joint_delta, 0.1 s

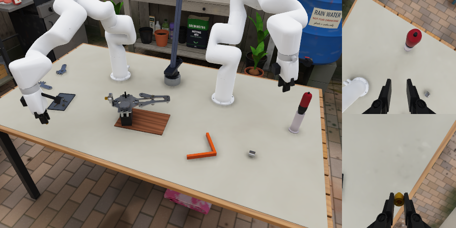R joints 20 35 -33 97 29 57 -144, 640 -386 94, 0 10 -100, 87 48 5, 19. L joints -4 -41 -35 140 -36 84 -81, 218 601 262, -20 16 -97, 83 54 -8, 30. Camera 1285 499 881, -72 -28 -64, -37 93 0

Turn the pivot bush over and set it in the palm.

R460411522560557568459481 L518491533493590556529501
